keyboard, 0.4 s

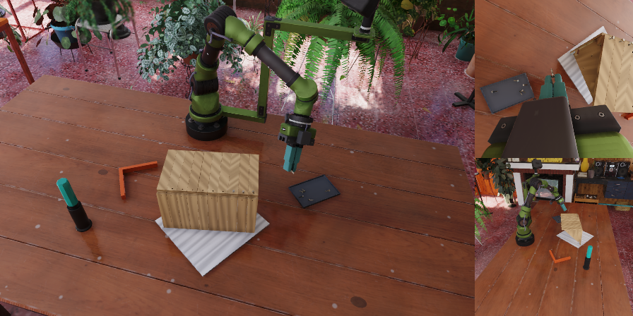R 172 712 701, -16 85 -50, -91 -32 -25, 6. Camera 887, 2 70 72, 100 -2 0

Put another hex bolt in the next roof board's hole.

> a42 r28 s21 k2 q27 j21 x6
